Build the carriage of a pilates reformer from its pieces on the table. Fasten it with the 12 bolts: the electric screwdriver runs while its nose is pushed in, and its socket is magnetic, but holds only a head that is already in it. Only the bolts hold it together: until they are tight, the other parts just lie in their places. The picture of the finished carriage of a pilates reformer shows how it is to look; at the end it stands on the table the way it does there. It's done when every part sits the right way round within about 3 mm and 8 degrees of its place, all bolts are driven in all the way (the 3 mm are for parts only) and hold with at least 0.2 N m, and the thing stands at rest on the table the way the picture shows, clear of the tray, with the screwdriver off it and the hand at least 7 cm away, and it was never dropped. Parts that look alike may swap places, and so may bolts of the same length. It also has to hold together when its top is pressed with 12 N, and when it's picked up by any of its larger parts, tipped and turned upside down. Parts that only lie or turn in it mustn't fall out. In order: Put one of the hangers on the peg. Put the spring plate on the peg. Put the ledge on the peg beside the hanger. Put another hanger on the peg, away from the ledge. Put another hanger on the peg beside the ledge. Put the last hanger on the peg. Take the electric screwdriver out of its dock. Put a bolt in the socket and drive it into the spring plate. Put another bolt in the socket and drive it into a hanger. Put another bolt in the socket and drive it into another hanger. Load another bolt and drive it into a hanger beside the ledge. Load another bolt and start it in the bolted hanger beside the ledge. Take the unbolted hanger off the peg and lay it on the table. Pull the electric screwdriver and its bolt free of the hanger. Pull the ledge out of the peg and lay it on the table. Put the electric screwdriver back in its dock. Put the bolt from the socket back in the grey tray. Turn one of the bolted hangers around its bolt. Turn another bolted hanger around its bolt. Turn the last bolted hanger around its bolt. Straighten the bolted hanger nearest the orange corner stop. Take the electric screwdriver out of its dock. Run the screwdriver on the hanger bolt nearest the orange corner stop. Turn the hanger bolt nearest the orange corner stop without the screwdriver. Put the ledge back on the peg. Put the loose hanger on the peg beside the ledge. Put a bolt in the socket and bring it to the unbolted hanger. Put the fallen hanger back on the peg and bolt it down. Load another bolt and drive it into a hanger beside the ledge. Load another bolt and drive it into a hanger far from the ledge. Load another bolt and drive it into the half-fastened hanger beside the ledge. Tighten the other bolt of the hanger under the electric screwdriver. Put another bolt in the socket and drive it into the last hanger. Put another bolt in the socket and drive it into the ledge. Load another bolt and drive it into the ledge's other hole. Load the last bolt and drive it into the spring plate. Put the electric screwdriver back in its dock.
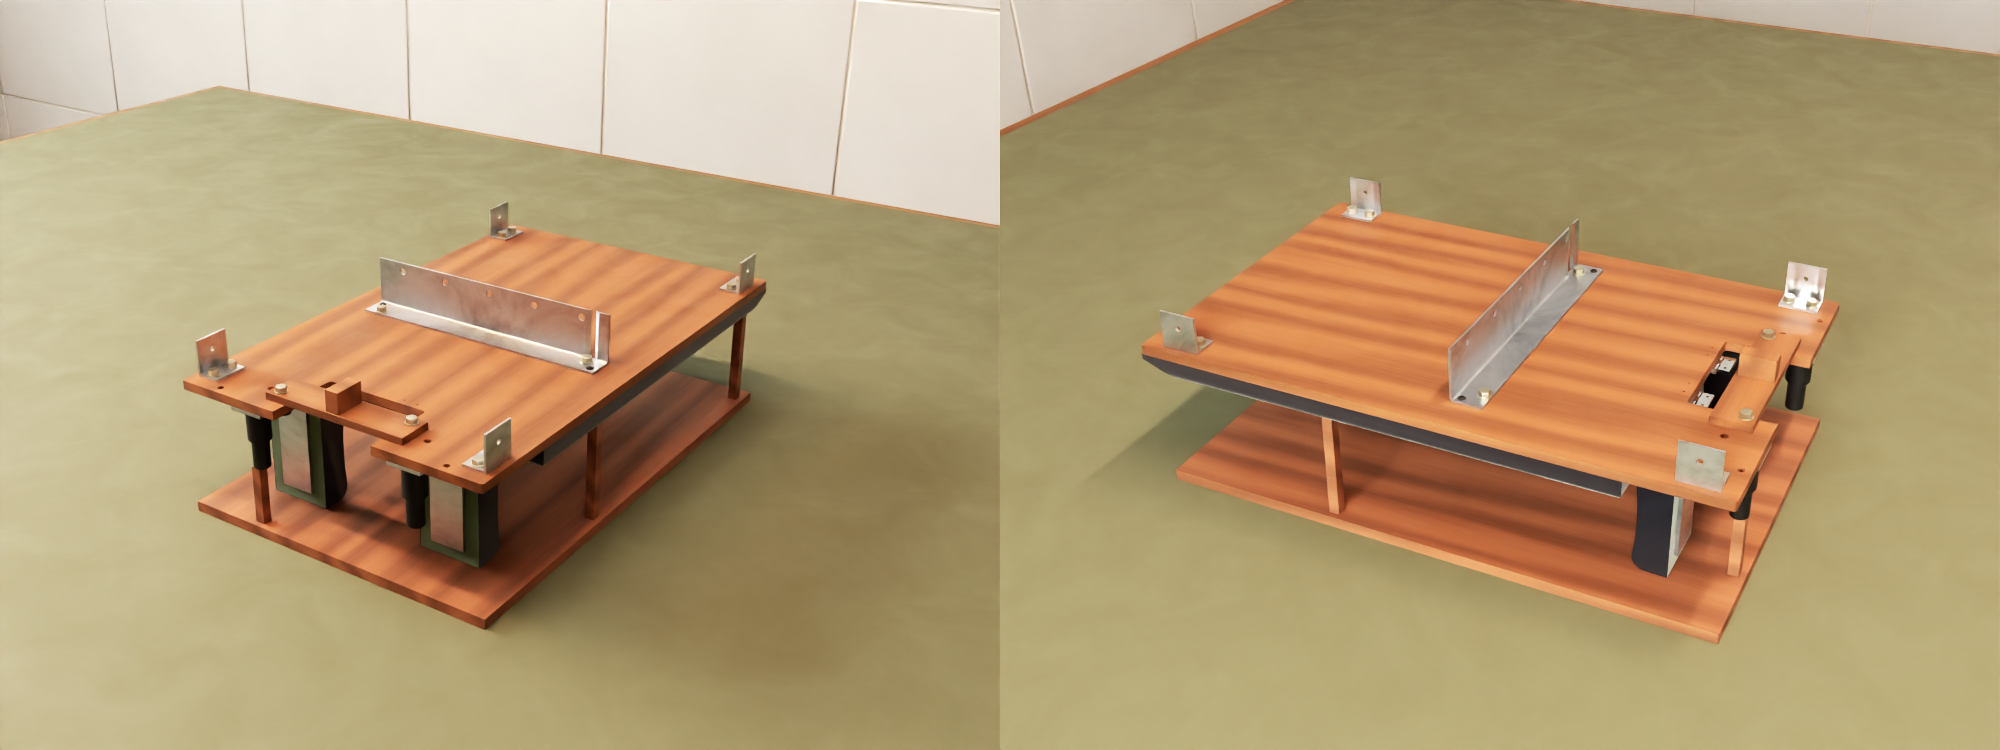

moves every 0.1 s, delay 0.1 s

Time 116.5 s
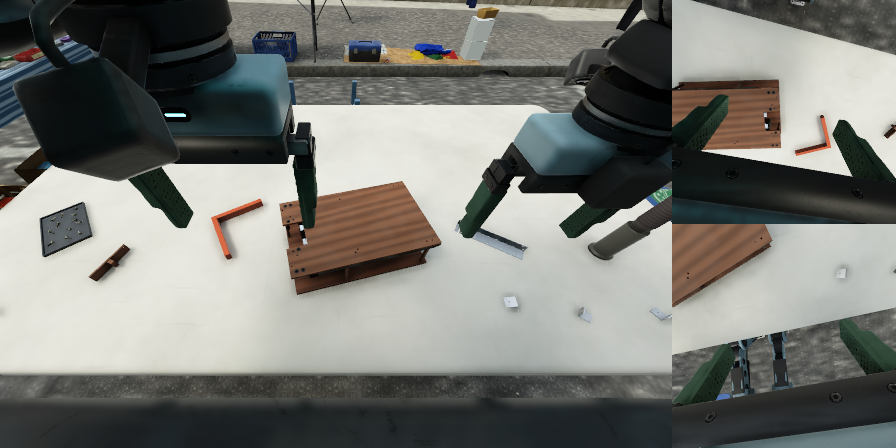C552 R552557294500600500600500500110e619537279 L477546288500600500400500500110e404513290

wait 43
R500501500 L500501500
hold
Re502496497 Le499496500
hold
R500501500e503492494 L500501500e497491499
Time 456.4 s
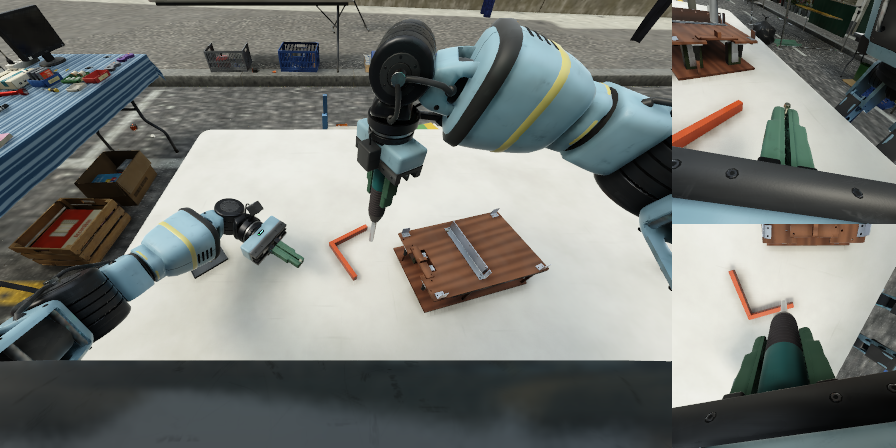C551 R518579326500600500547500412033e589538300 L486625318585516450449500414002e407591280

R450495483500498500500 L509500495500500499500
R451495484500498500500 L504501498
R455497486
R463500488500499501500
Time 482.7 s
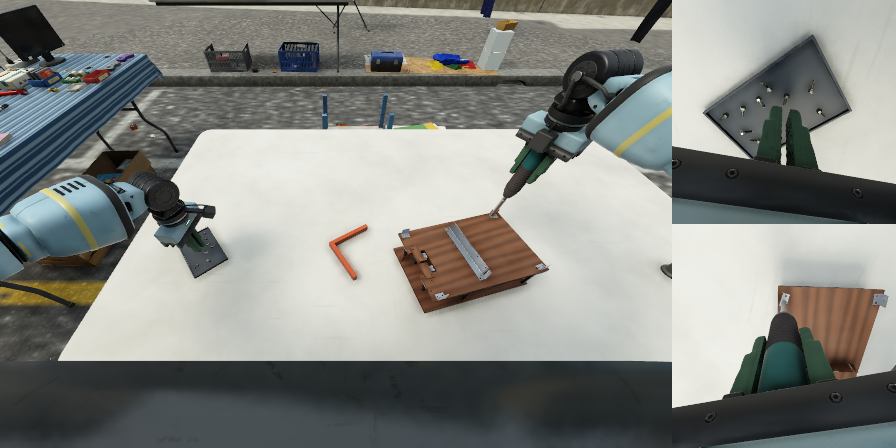C551 R614594359500600499549499413033e621548283 L408642341500600499487499401007e379563274

hold
hold
R500499500
R500496500
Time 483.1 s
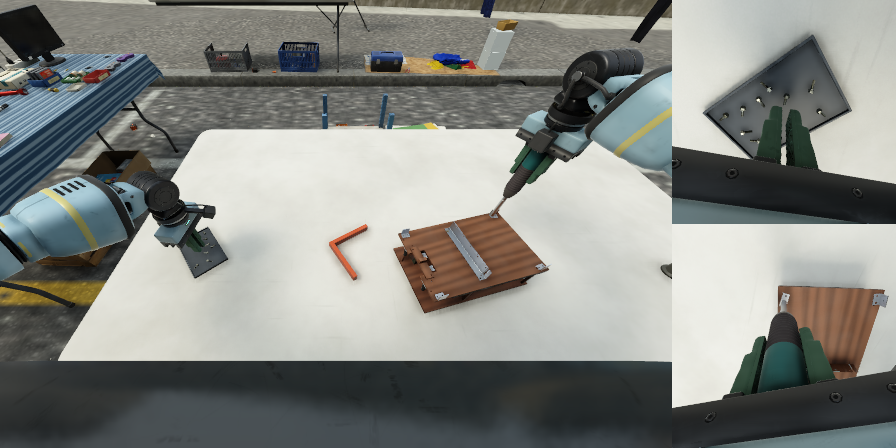C551 R614594359500600499549499413033e621548283 L408643341500600499487499401007e379563274

R500495500
hold
hold
hold
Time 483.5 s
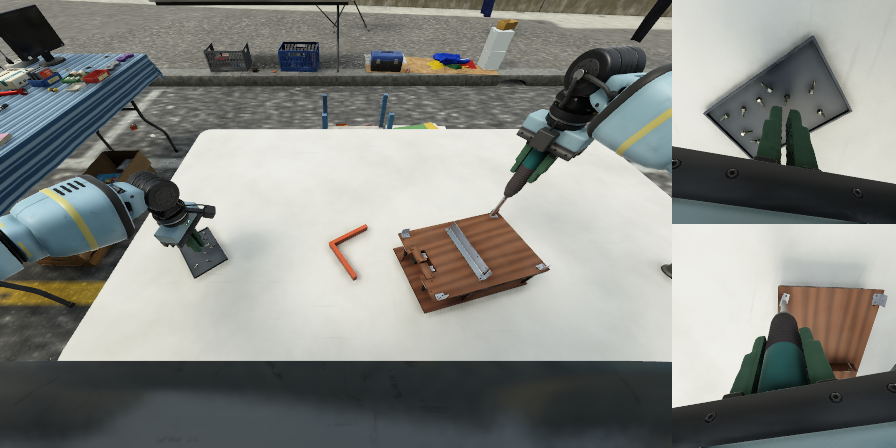C551 R614593358500600500549500413033e621548282 L408642341500600499486499401007e379563274

hold
hold
hold
hold
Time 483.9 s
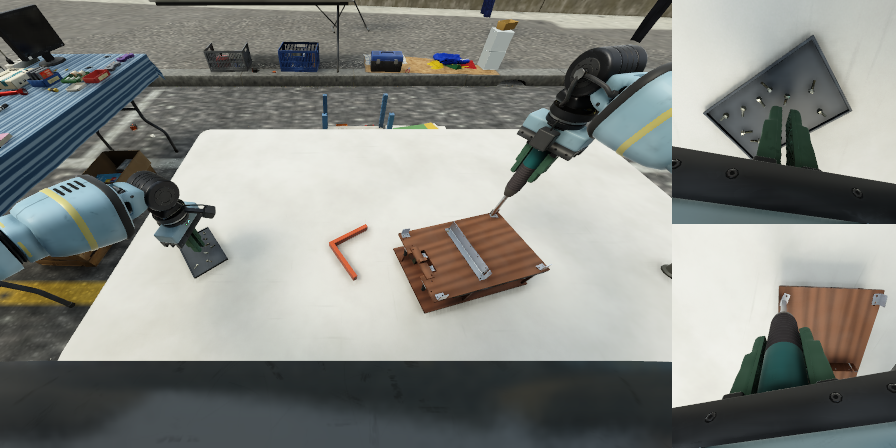C551 R614593359500600500549500413033e621548282 L408642341500600499487499401007e379563274

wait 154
L500501500
L500503500
L500504500
L500505500
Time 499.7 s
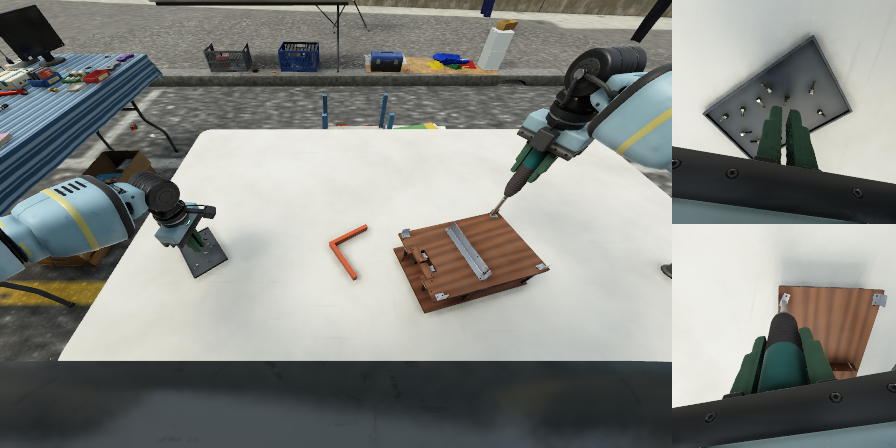C551 R614593359500600500549500413033e621548282 L408643341500600499486499401007e379564274

L500505500
L499505500
L499505500
L500506500
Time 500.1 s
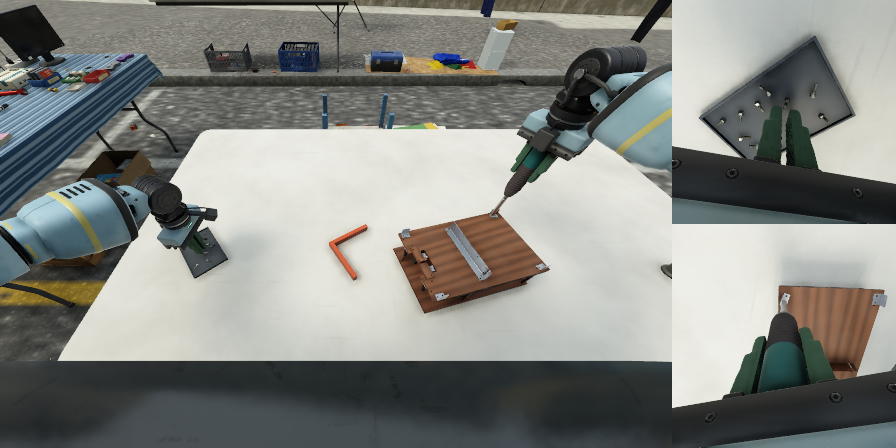C551 R614593359500600500549500413033e621548282 L408645341500600499487499401007e380565275

L500506500
L500505499
L500504499
hold
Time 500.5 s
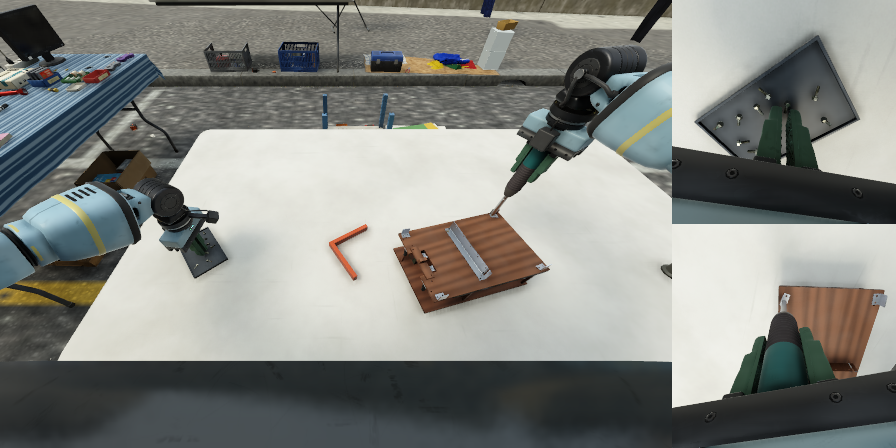C551 R614593359500600500549500413033e621548282 L408648341500600499487499401007e380566275

L500501500
L500501500
L500502500
hold
